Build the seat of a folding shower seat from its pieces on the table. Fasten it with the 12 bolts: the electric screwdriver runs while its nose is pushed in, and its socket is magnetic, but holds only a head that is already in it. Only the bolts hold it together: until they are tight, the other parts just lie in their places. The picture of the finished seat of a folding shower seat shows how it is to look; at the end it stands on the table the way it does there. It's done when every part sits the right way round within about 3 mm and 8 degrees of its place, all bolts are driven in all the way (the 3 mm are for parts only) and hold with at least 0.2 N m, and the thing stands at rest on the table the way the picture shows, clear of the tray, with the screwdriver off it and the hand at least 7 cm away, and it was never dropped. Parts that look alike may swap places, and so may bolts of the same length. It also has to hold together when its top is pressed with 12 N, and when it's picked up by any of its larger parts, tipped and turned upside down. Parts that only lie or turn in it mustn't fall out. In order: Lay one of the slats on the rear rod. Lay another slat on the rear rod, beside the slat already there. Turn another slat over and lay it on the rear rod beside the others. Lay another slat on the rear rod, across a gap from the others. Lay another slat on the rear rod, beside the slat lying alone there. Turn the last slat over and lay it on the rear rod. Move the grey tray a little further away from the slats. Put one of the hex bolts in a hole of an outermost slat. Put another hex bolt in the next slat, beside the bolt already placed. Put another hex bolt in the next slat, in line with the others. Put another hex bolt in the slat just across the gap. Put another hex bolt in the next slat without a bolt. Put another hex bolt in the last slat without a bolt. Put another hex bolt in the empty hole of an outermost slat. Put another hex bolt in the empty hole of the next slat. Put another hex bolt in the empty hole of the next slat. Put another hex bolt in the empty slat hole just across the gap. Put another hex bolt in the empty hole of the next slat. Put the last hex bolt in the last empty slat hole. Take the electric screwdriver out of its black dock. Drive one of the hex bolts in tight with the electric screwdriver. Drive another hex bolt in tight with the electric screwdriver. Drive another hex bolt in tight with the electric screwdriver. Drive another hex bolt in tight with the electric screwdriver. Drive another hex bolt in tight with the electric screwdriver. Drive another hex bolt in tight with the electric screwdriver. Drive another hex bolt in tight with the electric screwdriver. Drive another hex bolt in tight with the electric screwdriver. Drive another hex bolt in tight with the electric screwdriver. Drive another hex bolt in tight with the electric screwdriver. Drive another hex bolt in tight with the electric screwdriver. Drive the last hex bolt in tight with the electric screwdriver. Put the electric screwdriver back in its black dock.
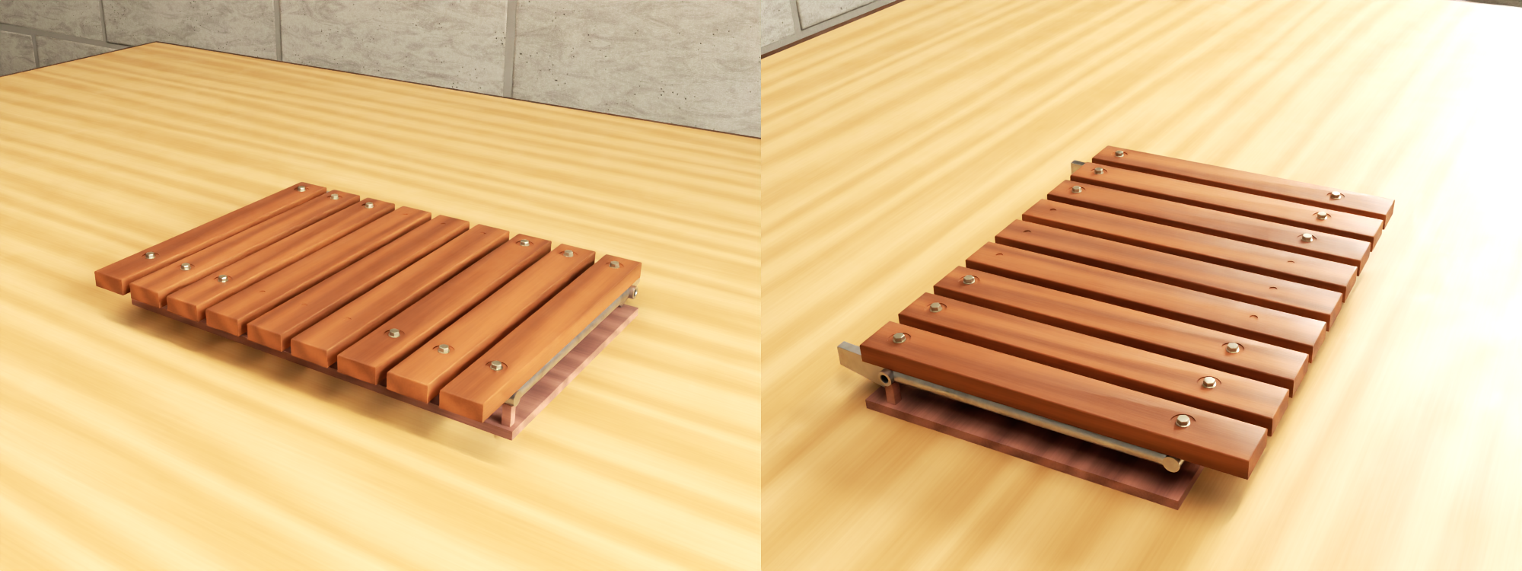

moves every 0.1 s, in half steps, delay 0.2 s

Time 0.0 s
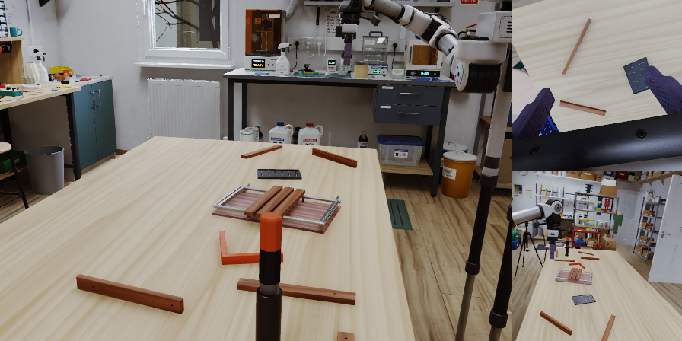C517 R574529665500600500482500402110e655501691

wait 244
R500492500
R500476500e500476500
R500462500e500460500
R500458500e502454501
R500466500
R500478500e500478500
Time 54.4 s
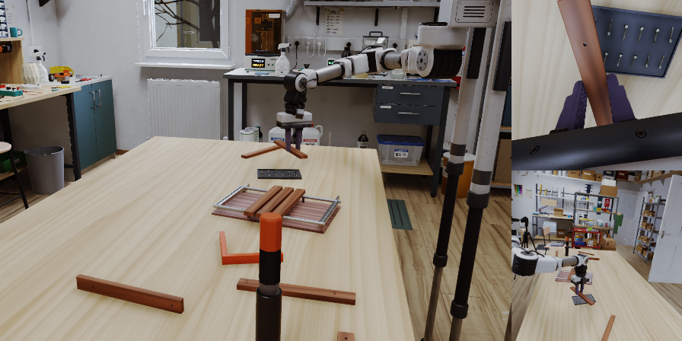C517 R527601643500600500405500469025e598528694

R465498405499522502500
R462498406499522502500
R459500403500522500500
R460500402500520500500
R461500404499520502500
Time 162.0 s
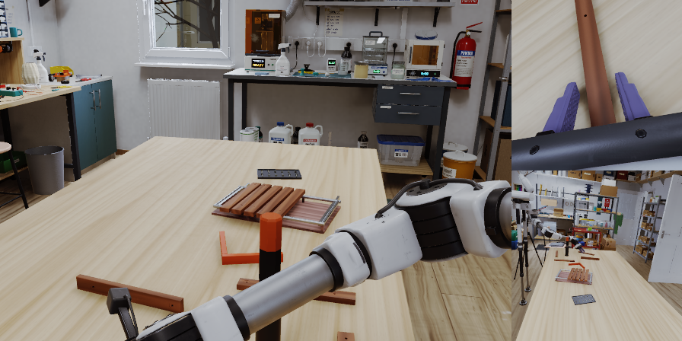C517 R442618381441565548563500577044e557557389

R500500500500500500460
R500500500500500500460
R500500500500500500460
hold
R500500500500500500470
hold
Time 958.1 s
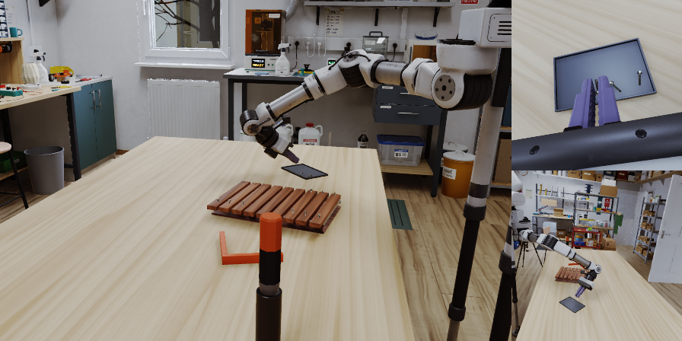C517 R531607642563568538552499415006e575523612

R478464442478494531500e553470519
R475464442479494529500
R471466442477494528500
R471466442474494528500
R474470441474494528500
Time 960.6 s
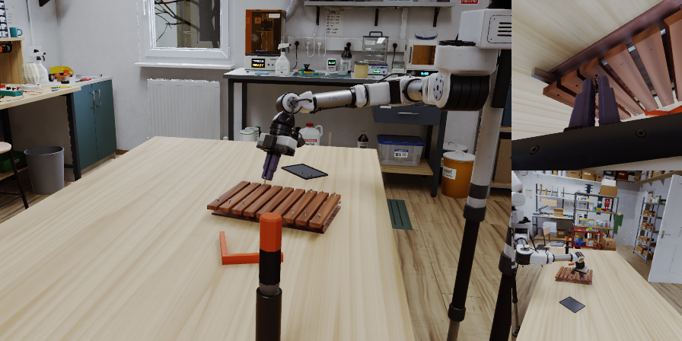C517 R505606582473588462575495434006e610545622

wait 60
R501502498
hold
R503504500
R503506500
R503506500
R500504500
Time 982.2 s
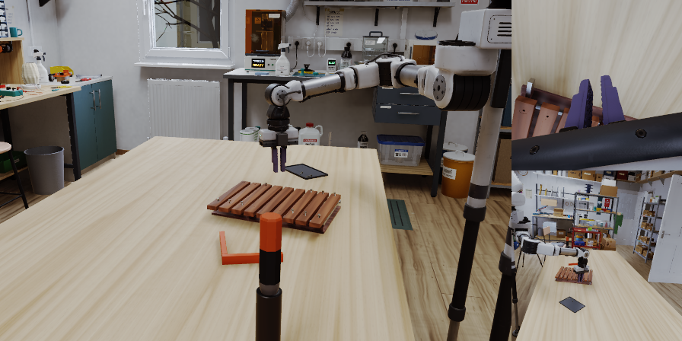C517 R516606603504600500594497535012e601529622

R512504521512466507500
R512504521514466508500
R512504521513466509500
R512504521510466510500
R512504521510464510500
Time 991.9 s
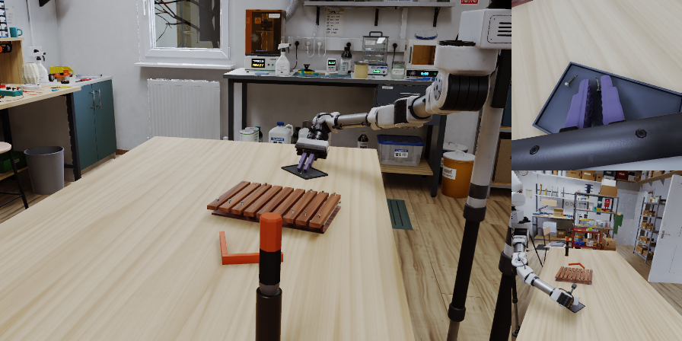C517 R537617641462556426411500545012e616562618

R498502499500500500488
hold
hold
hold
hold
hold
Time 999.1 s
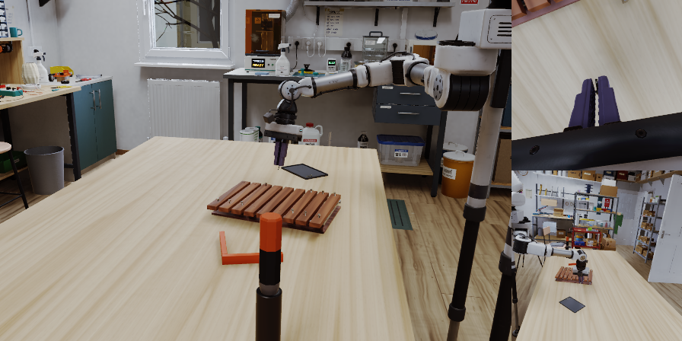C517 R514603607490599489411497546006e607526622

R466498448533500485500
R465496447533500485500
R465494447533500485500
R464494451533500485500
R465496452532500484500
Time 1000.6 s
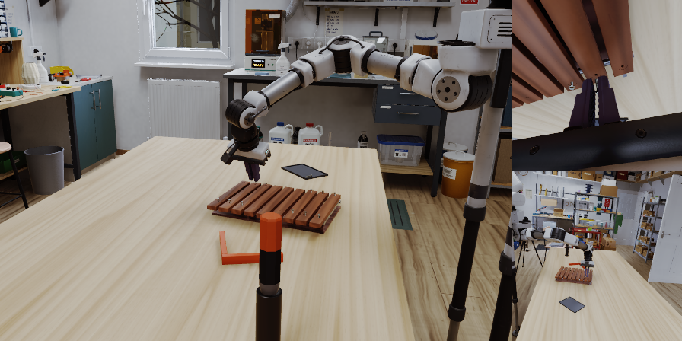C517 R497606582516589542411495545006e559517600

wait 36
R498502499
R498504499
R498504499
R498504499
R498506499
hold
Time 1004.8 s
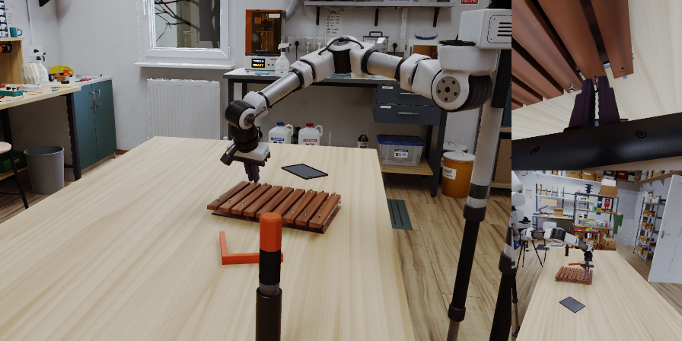C517 R497607582516589542411495545006e559517599

R499504502
hold
hold
R498502499
R498502496
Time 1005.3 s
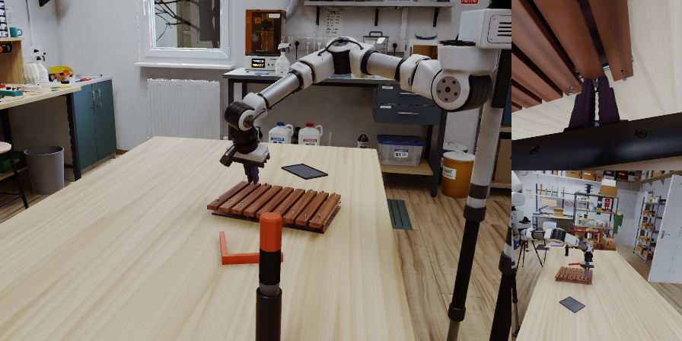C517 R496608582516589542411495545006e558518599

hold
R500502497
R501504498
R502504501
hold
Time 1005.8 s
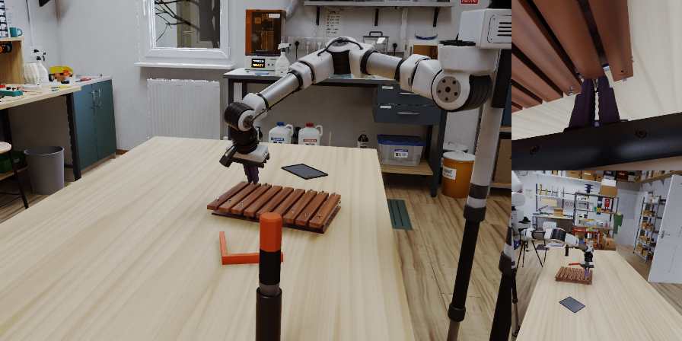C517 R496608582516589542411495545006e558518599

R499502502
hold
R500504500
R501506498
hold
hold
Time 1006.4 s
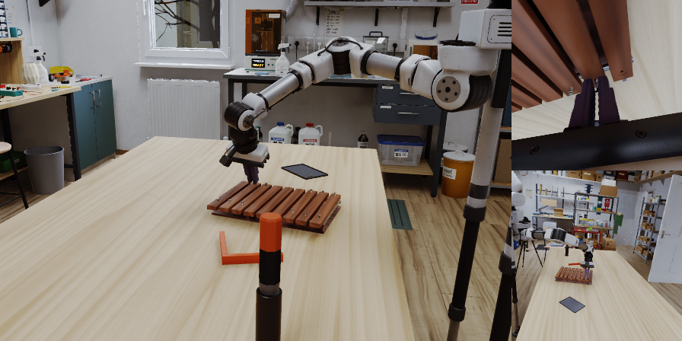C517 R496608582516589542411495545006e558518599

R502508501498500499500
hold
R500502500500500500500
R501502498
hold
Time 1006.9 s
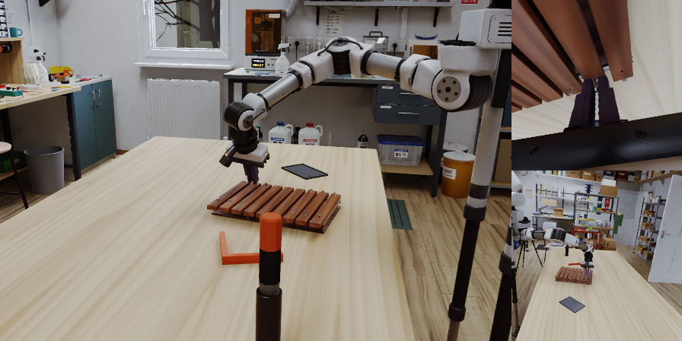C517 R496608582516589543411495545006e558518599

hold
hold
hold
hold
hold
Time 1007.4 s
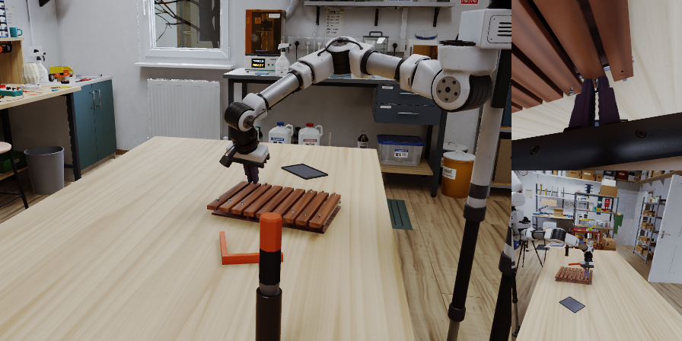C517 R496608582516589543411494545006e558518599

hold
hold
hold
hold
hold
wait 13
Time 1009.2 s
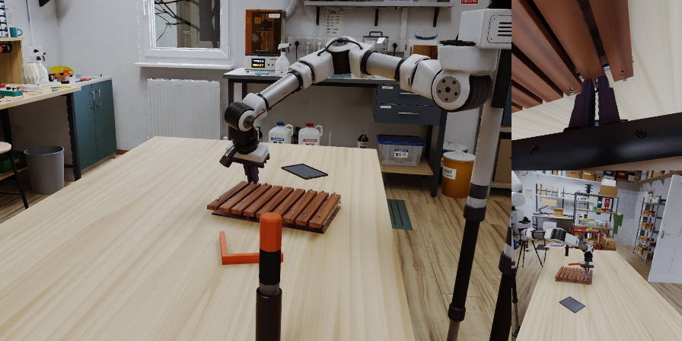C517 R496608582516589543411494545006e558518599

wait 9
R503502500498500499500
R502502501
hold
R500498500
hold
R502500501
R500502503
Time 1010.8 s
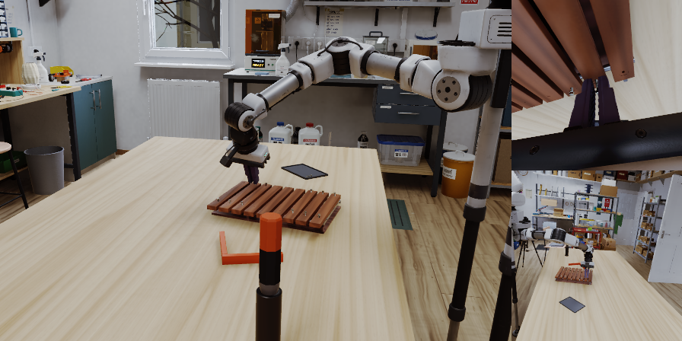C517 R496608582516589542411495545006e558518599

R499502502
hold
R500502497
hold
hold
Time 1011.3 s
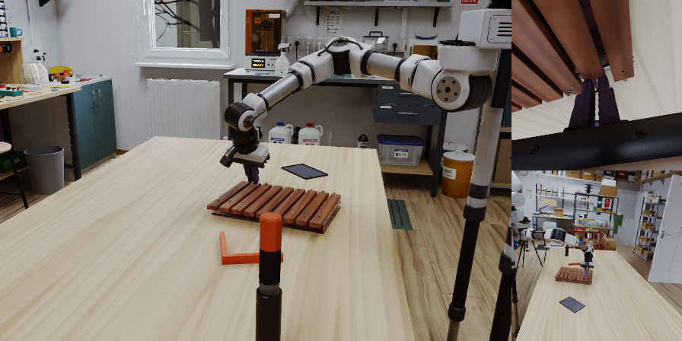C517 R496608582516589542411495545006e558518599

hold
hold
R500500503
hold
R499500502
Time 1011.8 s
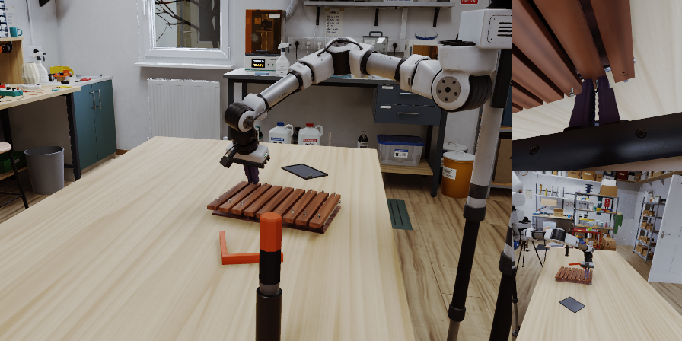C517 R496608582516589542411495545006e558518599

R498502499
hold
R500502500
R499502502
R499504502
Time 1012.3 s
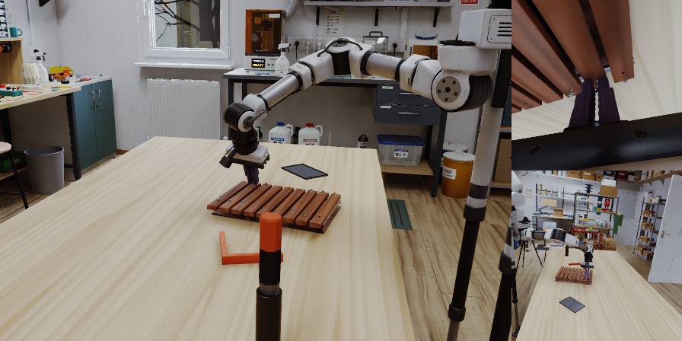C517 R496608582516589542411495545006e558518599

hold
hold
hold
hold
hold
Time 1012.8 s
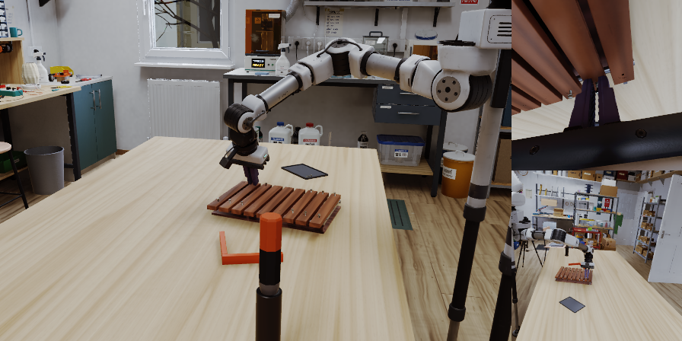C517 R496609582516589542411495545006e558519599

hold
hold
hold
hold
hold
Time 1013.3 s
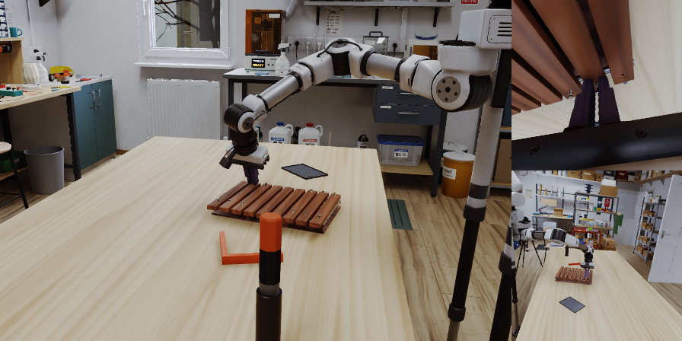C517 R496609582516589542411495545006e558519599

hold
hold
hold
hold
hold
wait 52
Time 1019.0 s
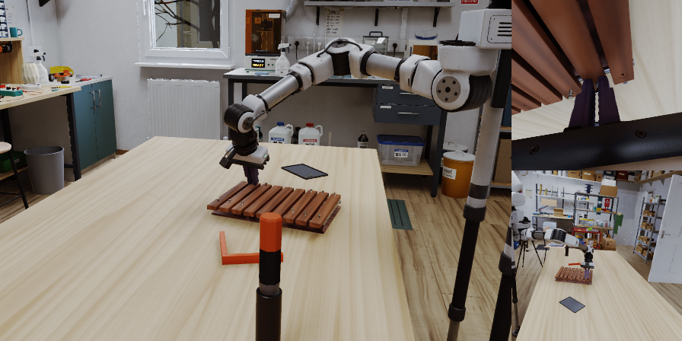C517 R496609582516589542411495545006e558519599

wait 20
R500500500500500500515
R500500500500500500503
R500500500500500500506
hold
hold
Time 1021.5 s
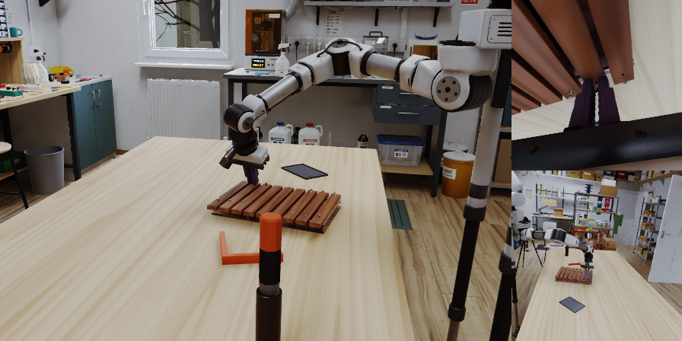C517 R496609582516589542411495545006e558519599

hold
Re504514505
Re511542515
Re516566522
Re517576520
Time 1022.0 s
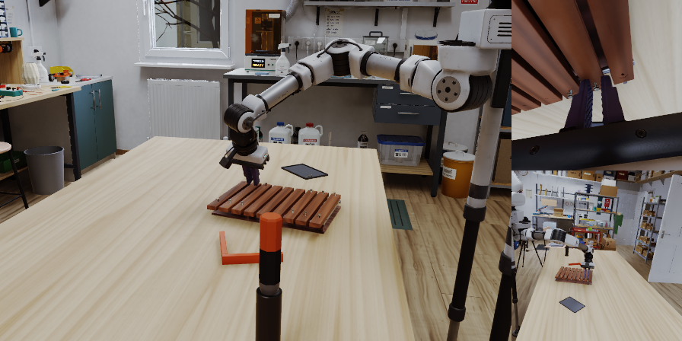C517 R496609582516589542411495545012e559523600

Re517578515
Re516578509
Re516576502
Re515576493
Re515574486
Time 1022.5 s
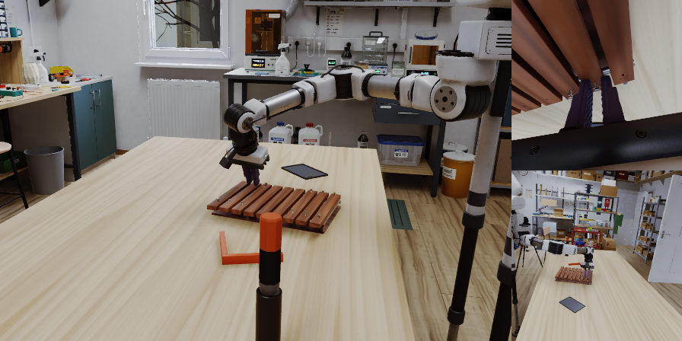C517 R496609582516589542411495544012e563544604

Re513574482
Re509558484
R500496500
R503486500
R506478502499502502500e502476511
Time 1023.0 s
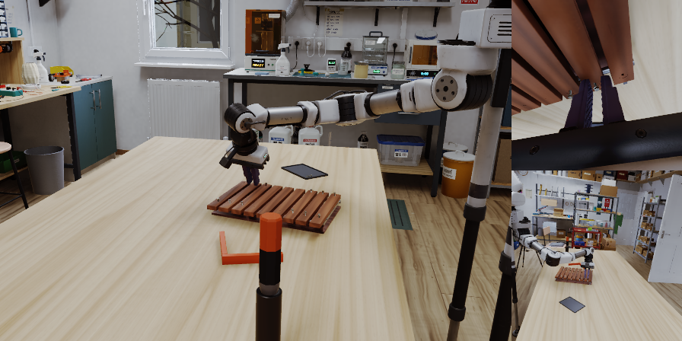C517 R496609582516589542411495545012e566559601

R507476508493504502500
R514480518488510503500
R526488526482514507500
R532500534477518511500
R536508536475520511500
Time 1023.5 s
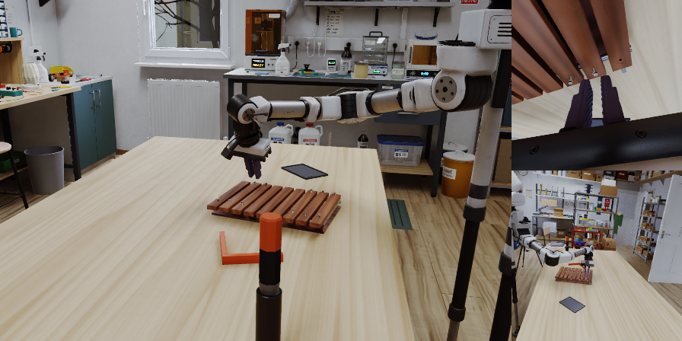C517 R500604586515593533414496551012e572556606

R538510536473522513500
R540510537473522513500
R540508537474520516500
R537510537475520517500
R537508537475520517500
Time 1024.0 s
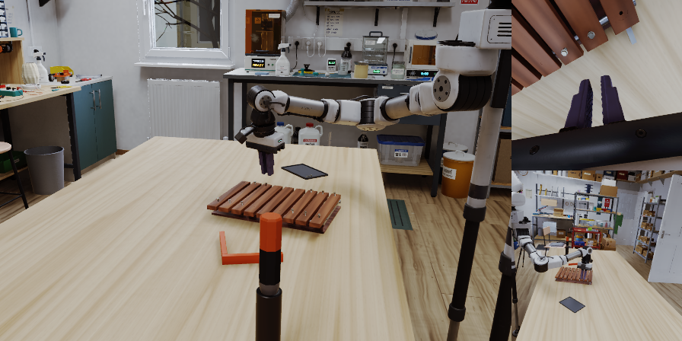C517 R510606596507599507426500567012e592565613

R537508537475520517500
R534506538477520518500e573544489
R534506538479518519500
R536506539479518519500
R537506542480518520500
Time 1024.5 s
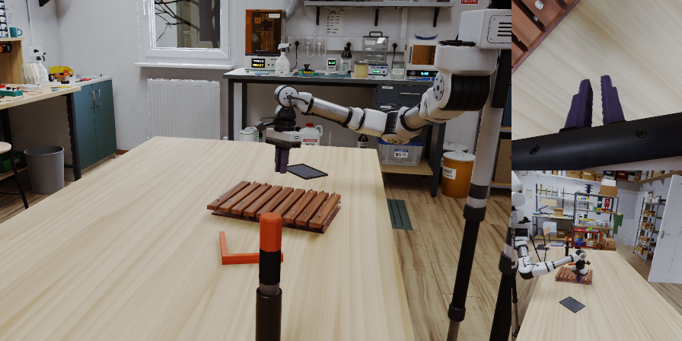C517 R520607606489598486439505579012e613576611

R537506542479520522500
R538508540481518523500
R538508540482518524500
R536506539483518523500
R536506539485518524500
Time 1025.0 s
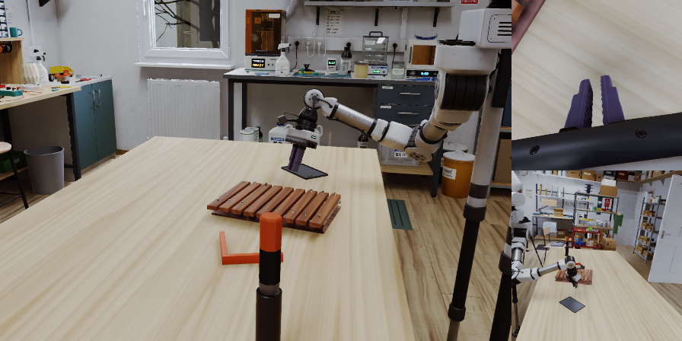C517 R530609617465590472452508587012e630587603

R534506538487518525500
R537506537487516525500
R537506537487516525500
R537506537487516528500
R536508536490516527500e504546444
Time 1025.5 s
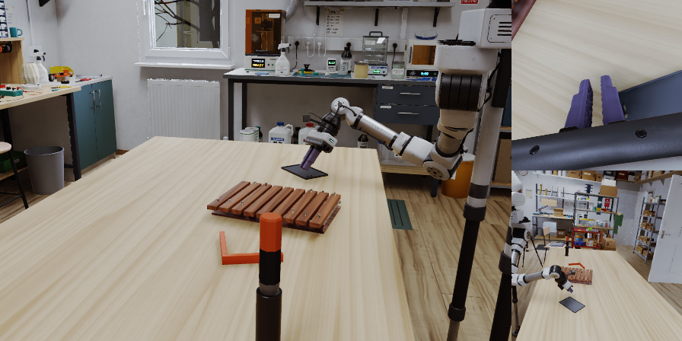C517 R540610627441575469464511593012e640597591

R532508534491516526500e487548443
R530506530493514522500
R522504524497510518500
R514504518497506510500
R507502508499502504500
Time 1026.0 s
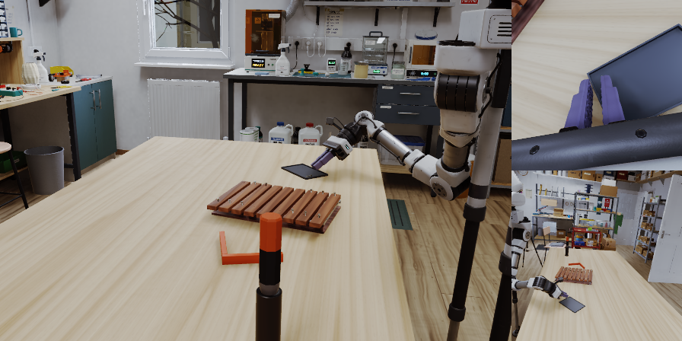C517 R548612636422557473474510596012e640606579

hold
R500500500
hold
hold
hold
hold
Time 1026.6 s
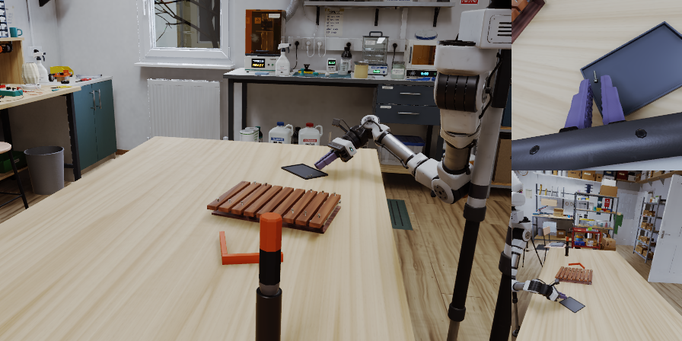C517 R549612637421555474475510596012e641606578

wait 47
R497502498
R489506495
R481512491500498500500
R475514489
R478512489500498500500
R481510491
R489506495
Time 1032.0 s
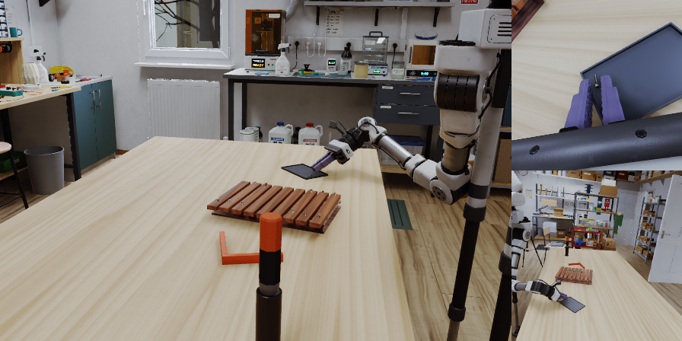C517 R544615634421555473474510596012e639607578

hold
hold
hold
hold
hold
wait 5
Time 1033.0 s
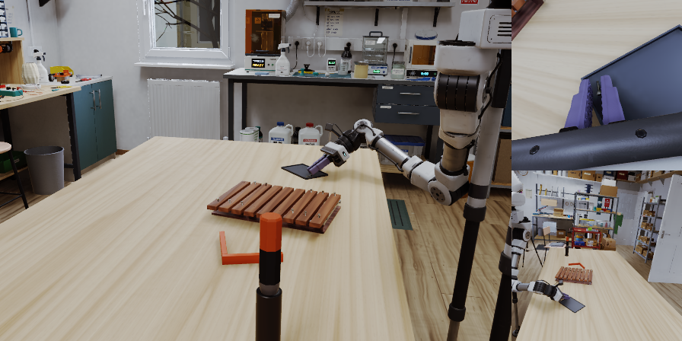C517 R543616634421555473474510596012e638608578

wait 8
R499502502
R500504503
R500506503
R500506500
R500504500
R500502500
R502502501
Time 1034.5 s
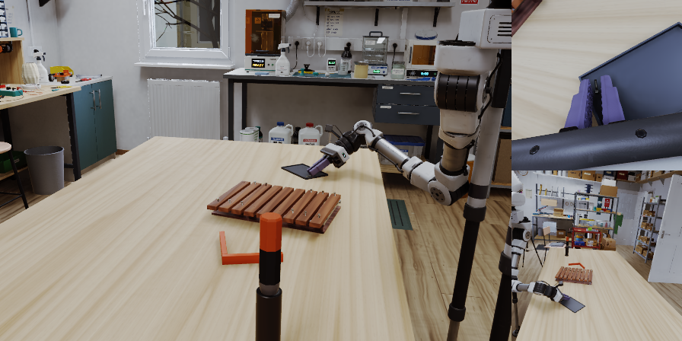C517 R543617634421555473474510596012e638608577

hold
hold
hold
hold
R500500500
hold
hold
hold
hold
hold
hold
R500502500
hold
R500504500
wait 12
R500502500498500499488
hold
hold
hold
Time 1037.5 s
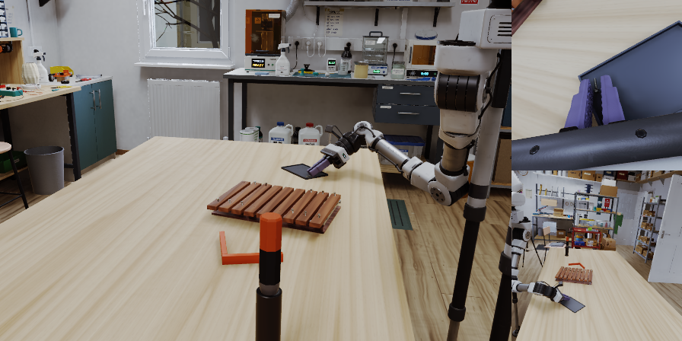C517 R543617634421555472474511596006e638608577

hold
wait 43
R500498500
R498490499501500498500
R494476495502498497500
R488466489503498492500
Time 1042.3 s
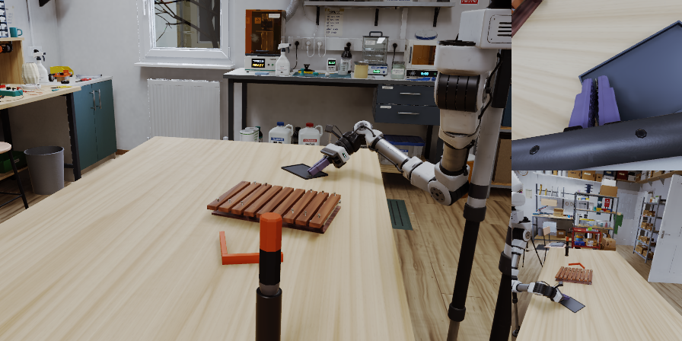C517 R543616634421555472474511596006e638607578

R475462477503496485500
R462462464507494478500
R455466457508494471500
R451470455511494468500
R449472455512492467500
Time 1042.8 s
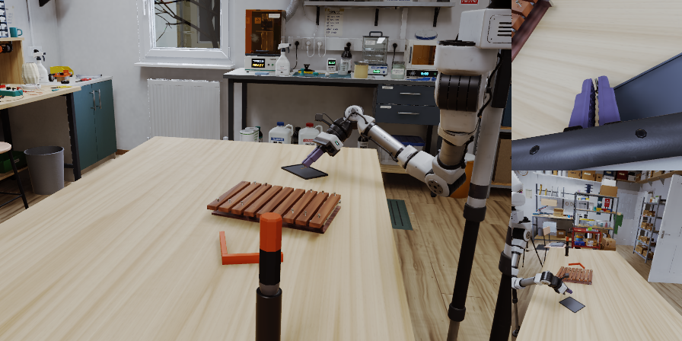C517 R534606626435571473471510595006e637601587

R446474455514492468500
R446474458514492468500
R449472458515492469500
R449470458518490469500
R445470453518490469500e419410557
